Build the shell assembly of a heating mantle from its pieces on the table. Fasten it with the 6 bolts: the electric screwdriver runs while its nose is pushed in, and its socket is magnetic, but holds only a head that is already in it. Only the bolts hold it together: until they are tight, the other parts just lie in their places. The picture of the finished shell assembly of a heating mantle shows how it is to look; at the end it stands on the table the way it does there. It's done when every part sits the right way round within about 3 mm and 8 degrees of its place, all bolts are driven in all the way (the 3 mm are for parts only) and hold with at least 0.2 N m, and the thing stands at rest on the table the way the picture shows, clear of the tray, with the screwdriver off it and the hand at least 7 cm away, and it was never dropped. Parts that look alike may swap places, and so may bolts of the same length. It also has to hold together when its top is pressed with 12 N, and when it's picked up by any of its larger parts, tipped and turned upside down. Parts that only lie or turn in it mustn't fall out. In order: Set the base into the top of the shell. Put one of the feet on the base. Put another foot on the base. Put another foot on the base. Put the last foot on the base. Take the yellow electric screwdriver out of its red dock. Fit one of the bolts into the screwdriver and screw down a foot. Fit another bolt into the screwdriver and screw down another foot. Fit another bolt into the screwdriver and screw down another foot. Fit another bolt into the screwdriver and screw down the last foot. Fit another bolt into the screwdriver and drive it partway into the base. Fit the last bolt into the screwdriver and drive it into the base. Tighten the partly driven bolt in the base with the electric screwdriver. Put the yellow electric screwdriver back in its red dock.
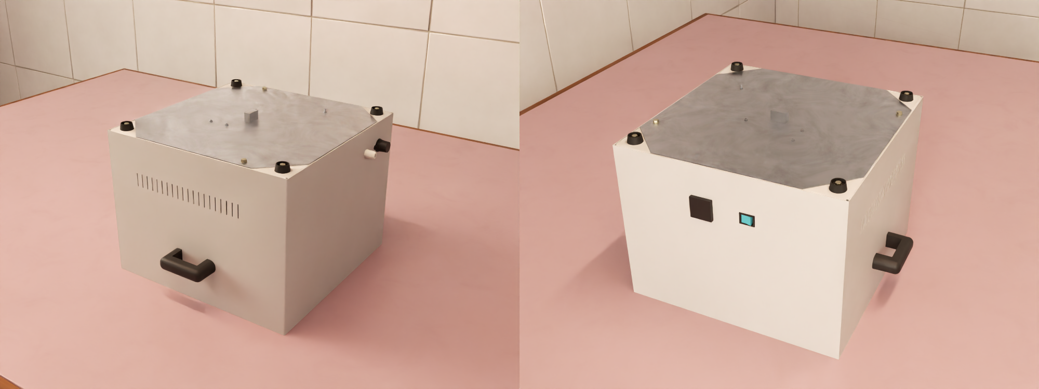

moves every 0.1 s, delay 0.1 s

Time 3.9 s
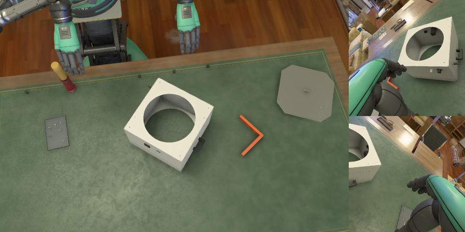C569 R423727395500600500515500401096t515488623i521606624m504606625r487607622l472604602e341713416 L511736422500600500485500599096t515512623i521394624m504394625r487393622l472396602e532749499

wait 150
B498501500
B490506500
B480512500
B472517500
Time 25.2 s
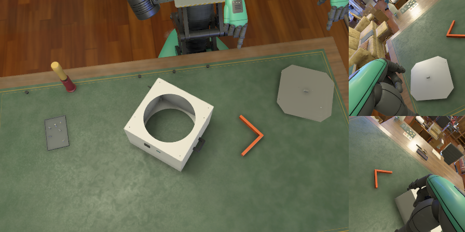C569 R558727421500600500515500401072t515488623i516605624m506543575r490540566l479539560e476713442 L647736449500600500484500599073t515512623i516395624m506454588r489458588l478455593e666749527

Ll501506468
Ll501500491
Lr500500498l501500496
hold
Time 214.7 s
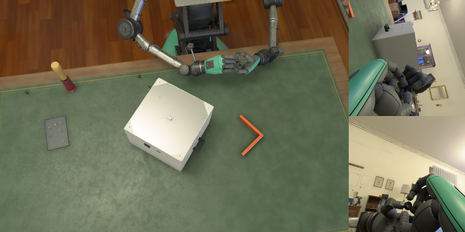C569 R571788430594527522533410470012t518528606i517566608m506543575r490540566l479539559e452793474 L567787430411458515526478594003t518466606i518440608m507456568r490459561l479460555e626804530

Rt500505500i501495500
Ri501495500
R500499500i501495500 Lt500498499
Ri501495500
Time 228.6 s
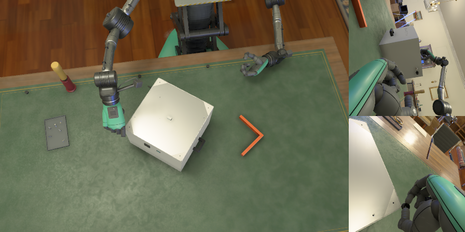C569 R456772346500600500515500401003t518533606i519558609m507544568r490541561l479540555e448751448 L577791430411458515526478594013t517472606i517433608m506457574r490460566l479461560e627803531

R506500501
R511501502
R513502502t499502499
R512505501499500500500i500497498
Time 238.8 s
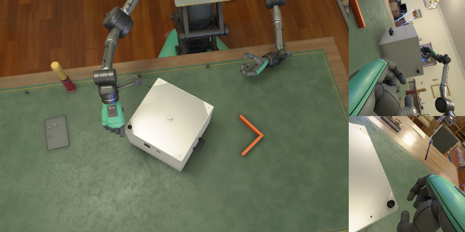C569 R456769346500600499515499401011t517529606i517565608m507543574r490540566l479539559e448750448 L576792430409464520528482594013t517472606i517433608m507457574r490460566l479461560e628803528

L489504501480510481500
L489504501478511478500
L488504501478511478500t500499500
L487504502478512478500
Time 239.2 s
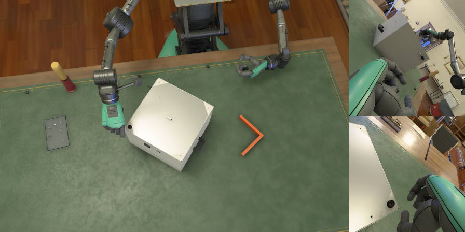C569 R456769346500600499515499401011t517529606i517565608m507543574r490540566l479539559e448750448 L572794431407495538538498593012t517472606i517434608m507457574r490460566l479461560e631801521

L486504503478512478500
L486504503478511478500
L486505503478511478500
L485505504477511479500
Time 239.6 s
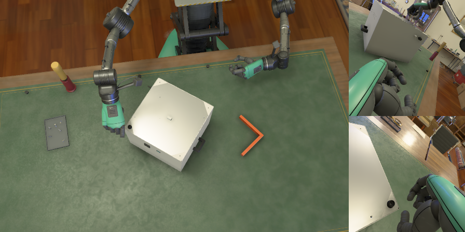C569 R456769346500600499515499401011t517529606i517565608m507543574r490540566l479539559e448750448 L566799432423542547557512582012t517472606i517434608m507457574r490460566l479461560e635796510

L485505505477511479500
L484505505478511478500
L484505505478511478500
L483506506478511479500
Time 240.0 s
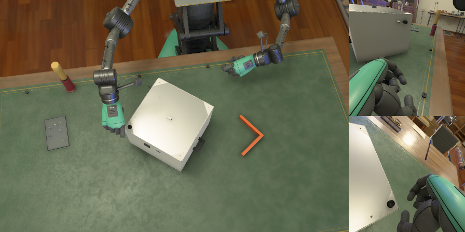C569 R456769346500600499515499401011t517529606i517565608m507543574r490540566l479539559e448750448 L560802434449577539573515566012t517472606i517434608m507457574r490460566l479461560e636792503

L483507507478511479500
L483507507478511479500
L485506507478511480500
L486506506480510482500
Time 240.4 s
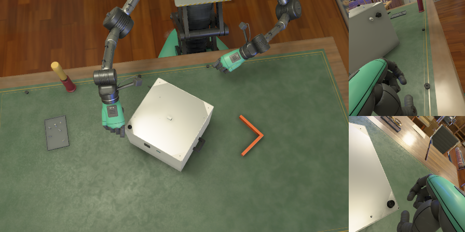C569 R456769346500600499515499401011t517529606i517565608m507543574r490540566l479539559e448750448 L554806436481597517587508549012t517472606i517434608m507457574r490460566l479461560e636789498

L489505505484508485500
L492504504489505490500
L496502502494503494500
hold
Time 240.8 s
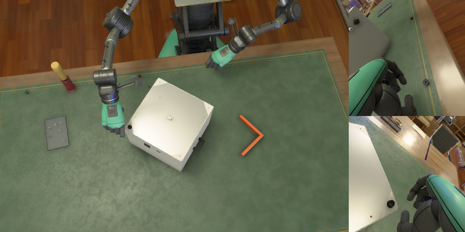C569 R456769346500600499515499401011t517529606i517565608m507543574r490540566l479539559e448750448 L551808437498600501591501542012t517472606i517434608m507457574r490460566l479461560e635789495

L500500500499501499500
hold
hold
hold
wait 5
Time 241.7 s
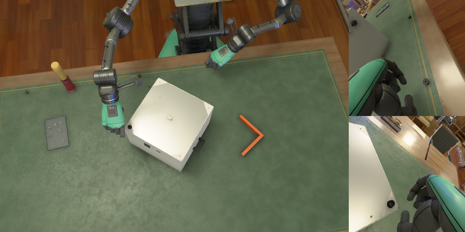C569 R456769346500600499515499401011t517529606i517565608m507543574r490540566l479539559e448750448 L551808437500600500591500540012t517472606i517434608m507457574r490460566l479461560e635789495

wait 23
L499501501
L497503502
L493508504
L490515506
L487520508
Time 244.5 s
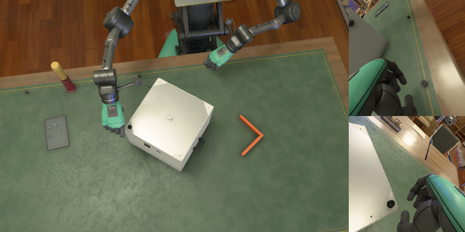C569 R456769346500600499515499401011t517529606i517565608m507543574r490540566l479539559e448750448 L549812438500600500591500540012t517472606i517434608m507457574r490460566l479461560e634790495

L486521509
L488519507
L493517504
L497513502
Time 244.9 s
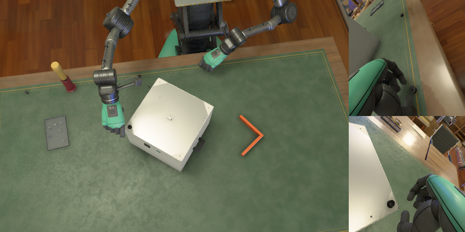C569 R456769346500600499515499401011t517529606i517565608m507543574r490540566l479539559e448750448 L544819440500600500591500540012t517472606i517434608m507457574r490460566l479461560e632793497

L499508501
L500504501
hold
hold
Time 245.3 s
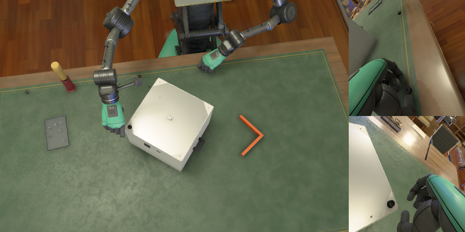C569 R456769346500600499515499401011t517529606i517565608m507543574r490540566l479539559e448750448 L544823441500600500591500540012t517472606i517434608m507457574r490460566l479461560e631794499

L500500500
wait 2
L500501500
L500502500
L500503501
L500503501
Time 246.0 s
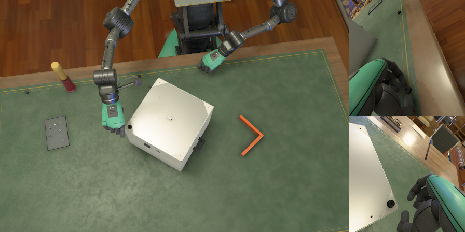C569 R456769346500600499515499401011t517529606i517565608m507543574r490540566l479539559e448750448 L544823441499600500591501541011t517472606i517434607m507457574r490460566l479461560e631794499

L500499500
hold
L500500500
hold
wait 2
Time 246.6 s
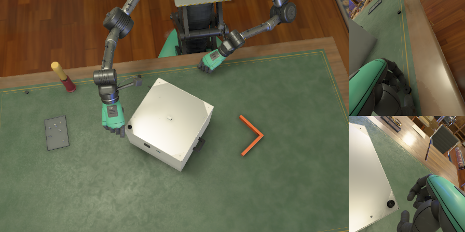C569 R456769346500600499515499401011t517529606i517565608m507543574r490540566l479539559e448750448 L544823441500600500591501540011t517472606i517434607m507457574r490460566l479461560e631794499

Lt500499500i500502500
L501500501i500501500
Lt500498499i500502499m500500498r500500498l500500498
Li500502499m500500497r500500497
Lm500500497l501500497
Lt500499500i500501500m500500497r500500497l501499498
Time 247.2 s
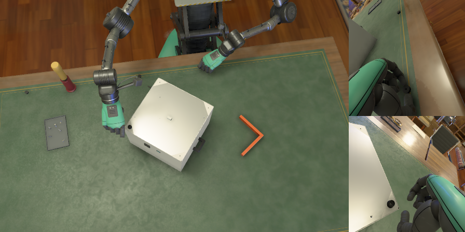C569 R456769346500600499515499401011t517529606i517565608m507543574r490540566l479539559e448750448 L544823441500600500591500540008t517469605i518437607m507457571r490460563l479461557e631794499

Li500501500m500500497r500499498l500499498
Lt501499500
Li500501500r500499499
Lt500499500i500501500l500500499
Lt500499500
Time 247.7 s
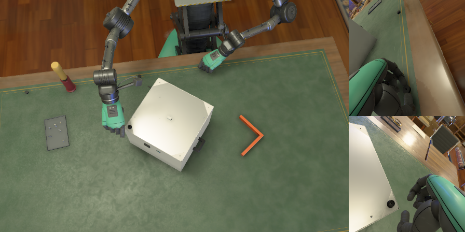C569 R456769346500600499515499401011t517529606i517565608m507543574r490540566l479539559e448750448 L544823441500600500591500540006t518468606i518437607m507457569r490459561l479460556e631794499

Li500501500
L500500501t500499500
Lt500499500i500502500
hold
L500501500t500498500
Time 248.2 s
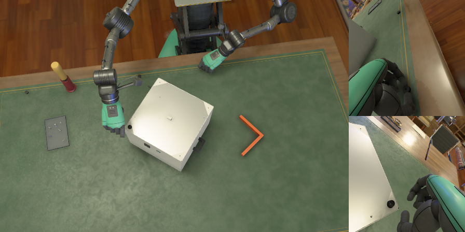C569 R456769346500600499515499401011t517529606i517565608m507543574r490540566l479539559e448750448 L544823441500600500591501540005t518468606i518438607m507457569r490459561l479460555e631794499

hold
hold
hold
L500500500t500498499
hold
hold
Li500502500
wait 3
L501499500
L500495500
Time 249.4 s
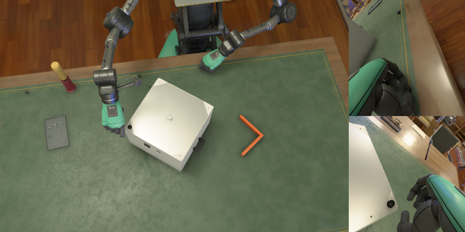C569 R456769346500600499515499401011t517529606i517565608m507543574r490540566l479539559e448750448 L544823441500600500591501540004t518467606i518439608m507457569r490459561l479460555e631794499

L500490501
L500487501
L500489501
L500493500
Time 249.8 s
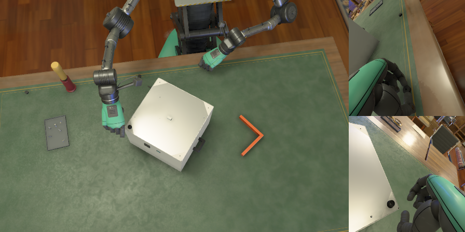C569 R456769346500600499515499401011t517529606i517565608m507543574r490540566l479539559e448750448 L544819441500600500591501540004t518467606i518439608m507457569r490459561l479460555e632793498

hold
hold
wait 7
Li500503499
hold
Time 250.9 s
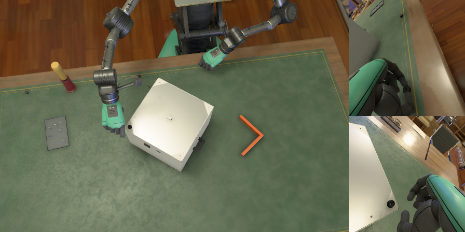C569 R456769346500600499515499401011t517529606i517565608m507543574r490540566l479539559e448750448 L544818441500600500591500540004t518467606i518439608m507457569r490459561l479460555e631793497

hold
hold
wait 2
Lt501498500
hold
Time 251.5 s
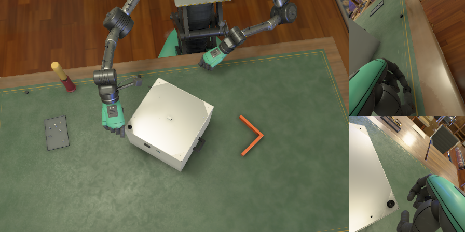C569 R456769346500600499515499401011t517529606i517565608m507543574r490540566l479539559e448750448 L544818441500600500591500540004t517467606i518439608m507457569r490459561l479460555e632793497

hold
hold
hold
hold
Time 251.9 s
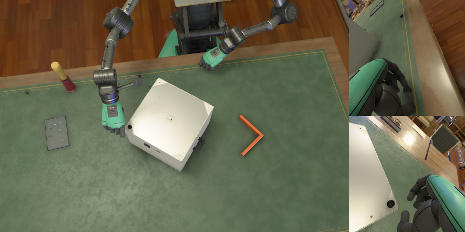C569 R456769346500600499515499401011t517529606i517565608m507543574r490540566l479539559e448750448 L544818441500600500591500540004t518467607i518440608m507457569r490459561l479460555e632793497

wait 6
Lt500497499
hold
hold
hold
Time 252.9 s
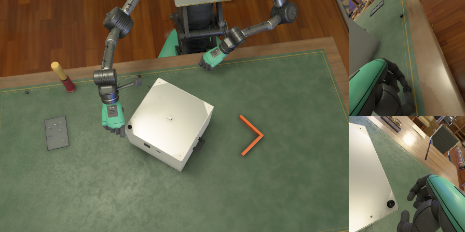C569 R456769346500600499515499401011t517529606i517565608m507543574r490540566l479539559e448750448 L544818441500600500591500540004t518467607i518440608m507457569r490459561l479460555e632793497

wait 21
Lt499498499
hold
hold
Lt500498499
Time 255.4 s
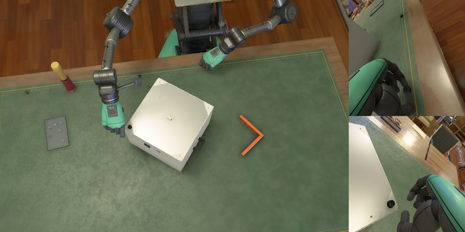C569 R456769346500600499515499401011t517529606i517565608m507543574r490540566l479539559e448750448 L544818441500600500591500540004t517467607i518440608m507457569r490459561l479460555e632793497

hold
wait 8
Lt501498499
hold
Li500502499
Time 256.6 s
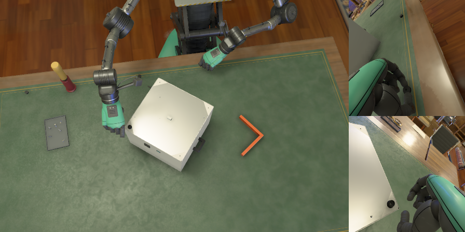C569 R456769346500600499515499401011t517529606i517565608m507543574r490540566l479539559e448750448 L544818441500600500591500540004t517467607i518440608m507457569r490459561l479460555e632793497

hold
hold
hold
hold
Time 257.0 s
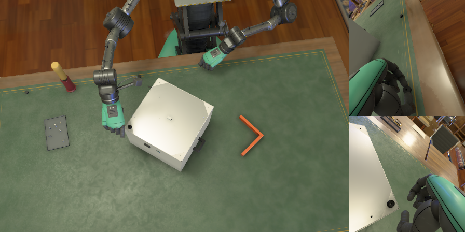C569 R456769346500600499515499401011t517529606i517565608m507543574r490540566l479539559e448750448 L544818441500600500591500540004t518467607i518440607m507457569r490459561l479460555e632793497

hold
hold
hold
hold
Lt500497499
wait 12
R501499501 L500499500
R504495505499499498500 L500494500
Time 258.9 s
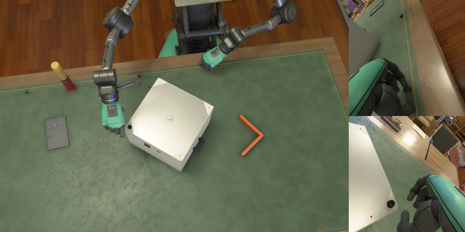C569 R456769346500600499515499401011t517529606i517565608m507543574r490540566l479539559e448750448 L544818441500600500591500540004t518467607i518440607m507457569r490459561l479460555e631793497

R509492510499498496500 L500488499502499502500
R519491521497496492500 L502486497509495507500
R529493530496494488500t500499500 L504487494517491511500
R534496536496493486500 L505488493521490513500
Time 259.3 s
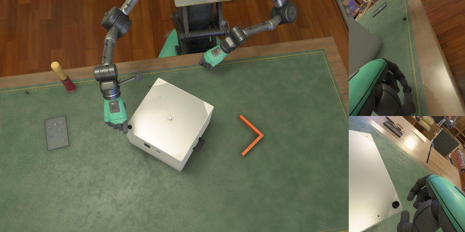C569 R463766352508600496519495402011t517529606i517566608m507543574r490540566l479539559e442756454 L544814440493599508589503545004t518467607i518440607m507457569r490459561l479460555e631792497

R535498537496493485500i500501500 L505488492521489514500
R536500537496493485500 L505489492521489514500
R538499537496493485500 L506490492522489514500
R538500537496493485500 L506490492522489513500
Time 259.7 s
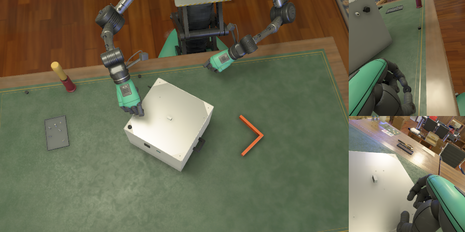C569 R478765367528595491526483405012t517528606i517566608m507543574r490540566l479539559e434766465 L546809438470589534581504559004t518467607i518440607m507457569r490459561l479460555e630794497

R538501536496493485500 L506490492522488513500
R537501536496493485500 L505491493521488513500
R538501536497492485500 L505492493521489513500i500501499
R538502536496492485500 L505492493522489512500
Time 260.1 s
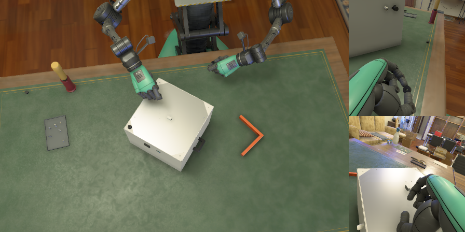C569 R492765381546588489530473409012t517528606i517566608m507543574r490540566l479539559e431772473 L547805436450570550570500571004t518467607i518440607m507457569r490459561l479460555e629795498

R539502535496493485500 L505491494522489512500
R538502535496493485500 L504492495522489513500
R538501536496493486500 L504492495522489513500
R538501536496493486500 L504493495522490512500
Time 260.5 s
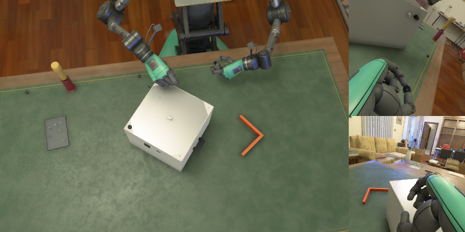C569 R511765398566574490533460414012t517528606i517566608m507543574r490540566l479539559e433784486 L549800433428537559558486580004t518467607i518439607m507457569r490459561l479460555e626798502

R538501536496493486500 L504492496522490512500
R537503536495493485500 L504492496522490513500
R535507535495493485500 L504491496522490513500
R530519530496493486500 L504492497522490513500
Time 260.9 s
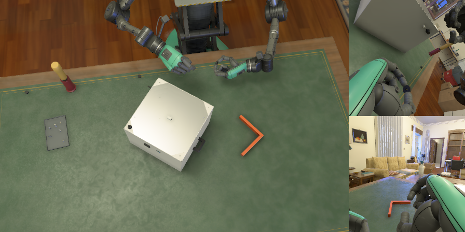C569 R525765411579561493531449420012t517528606i517566608m507543574r490540566l479539559e437792493 L550796431417508555551472581004t518467607i518439607m507457569r490459561l479460555e625800505

R525532524496493486500 L504492498522490513500
R521543516496493486500 L502492498522490514500
R520546509496493487500 L502491498522490514500
R524539504496495490500 L502493498520492513500i500502500
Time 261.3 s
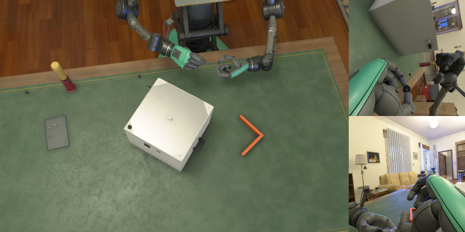C569 R537779422591541499527438426012t517528606i517566608m507543574r490540566l479539559e451804511 L551791429412472537546455576004t518467607i518439607m507457569r490459561l479460555e623804514

R529527502498497495500 L502493498517493511500
R525516501499499498500 L501495499512495508500
R516508501 L501497499508497505500
R507503501
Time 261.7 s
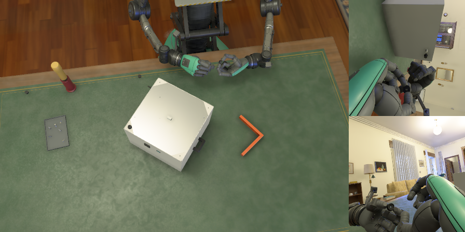C569 R548789424594534501524434429012t517528606i517566608m507543574r490540566l479539559e461808512 L552787428414453521547445569004t518467607i518439608m507457569r490459561l479460555e621805519

hold
R500500500
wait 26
R501499501
R504498502500500498500
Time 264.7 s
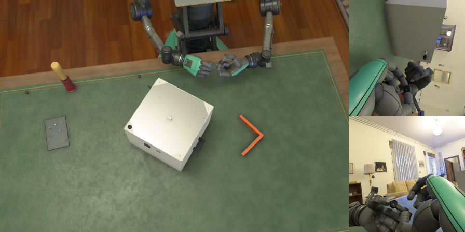C569 R549790424594534501525434429012t517528606i517566608m507543574r490540566l479539559e461808512 L552787428415451520547445569004t518467607i518439608m507457569r490459561l479460555e621805519

R507497505500500496500
R510497506500501495500
R512497506499501496500
R512498505499501496500
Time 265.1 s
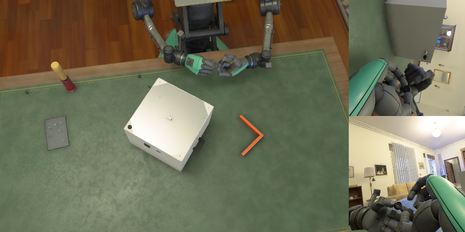C569 R552788426596529500521433429012t517528606i517566608m507543574r490540566l479539559e465809515 L552787428415451520548445569004t518467607i518439608m507457569r490459561l479460555e621805519

R511500503
R509502502
R506501500
R503500500
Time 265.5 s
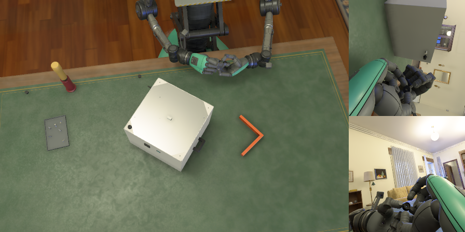C569 R556789427596526500518432429012t517528606i517566608m507543574r490540566l479539559e468809515 L552787428415451520548445569004t518467607i518439608m507457569r490459561l479460555e621805519

R501500500
hold
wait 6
R499500500i500499500
Rt500503500i500497500
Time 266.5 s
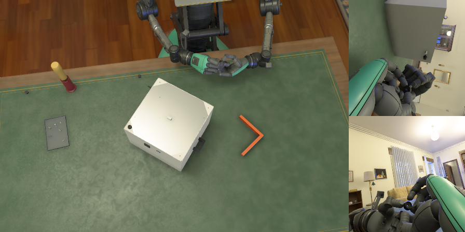C569 R557789427596526499518431429012t517528606i517566608m507543574r490540566l479539559e468809515 L552787428415451520547445569004t518467607i518439608m507457569r490459561l479460555e621805519

R499500500t500505500i500495500
R499499500
Ri501495500
Ri501495500
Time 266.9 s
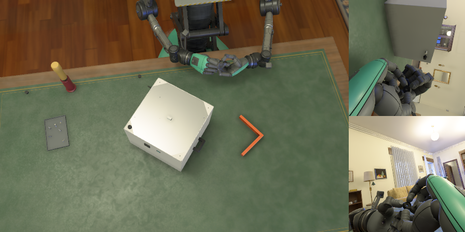C569 R556789427596526499518432429005t517532606i518561608m507543574r490540566l479539559e468809515 L552787428415451520547445569004t518467607i518439608m507457569r490459561l479460555e621805519

Rt501501500i501495500
Rt501499499i500499499
Rt501500499i500499499m500500498r500500498l500500498
Rt500502499i500497499m500500497r500500497
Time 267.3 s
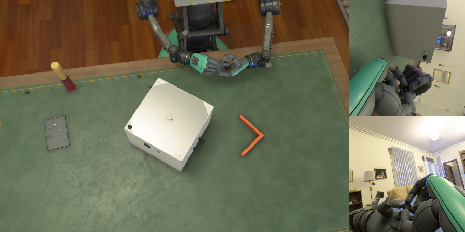C569 R556789427596526499518432429005t518532606i518559608m507543574r490540566l479539559e468809515 L552787428415451520548445569004t518467607i518439608m507457569r490459561l479460555e621805519

Rt500503499m500500497l501500497
Rm500500497r500500497
Rm500500497l500501498
Rr500501498
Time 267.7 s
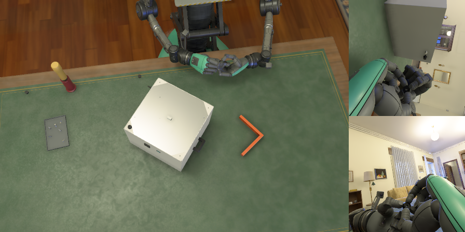C569 R556789427596526499518432429003t518533606i518559608m507543570r490540562l479540556e468809515 L552787428415451520547445569004t518467607i518439608m507457569r490459561l479460555e621805519

Ri501497498
Rt500501500 Lt500499499i500501499
Rm500501499 Lt500499500i500501500
Lt500501500i500499500
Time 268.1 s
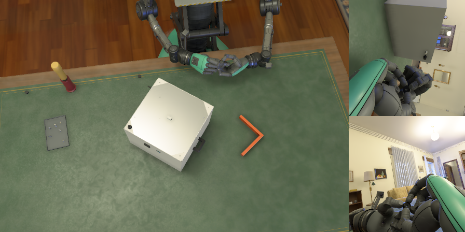C569 R556789427596526499518432429003t518533606i519559608m507543569r490541561l479540555e468809515 L552787428415451520547445569004t517467607i518439608m507457569r490459561l479460555e621805519

Lt500502500i500498500
Lt500503501i500497500
Lt500503501i499497500
Lt500504500i499496500
